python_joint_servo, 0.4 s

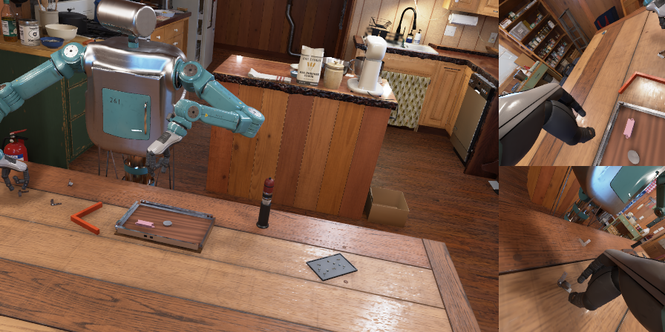R joints 49 47 -55 73 97 -89 -108, 417 -298 41, 1 -1 -100, -56 83 -1, 13, tips 16 27 125, 15 66 126, 6 43 75. L joints 51 62 -38 121 67 -72 17, 471 256 244, 0 0 -100, -86 51 0, 15, tips 15 -26 125, 15 -68 125, 6 -43 74. Torso joints 320. Base. Camera 1674 671 911, -89 -9 -44, -16 98 12
right.servo_j([0.857, 0.812, -0.959, 1.281, 1.688, -1.559, -1.885])
right.gripper.move(0.013)
right.move_thumb(0.016, 0.027, 0.125)
right.move_index(0.015, 0.066, 0.126)
right.move_middle(0.006, 0.043, 0.075)
left.servo_j([0.883, 1.081, -0.667, 2.107, 1.162, -1.263, 0.293])
left.gripper.move(0.015)
left.move_thumb(0.015, -0.026, 0.125)
left.move_index(0.015, -0.068, 0.125)
left.move_middle(0.006, -0.043, 0.074)
torso.move(0.320)
base.move(0.000, 0.000, 0.000)

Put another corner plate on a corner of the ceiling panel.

right.servo_j([0.841, 0.813, -0.965, 1.279, 1.687, -1.563, -1.918])
right.gripper.move(0.012)
right.move_thumb(0.015, 0.028, 0.124)
right.move_index(0.015, 0.067, 0.126)
left.move_thumb(0.015, -0.027, 0.124)
left.move_index(0.015, -0.067, 0.125)
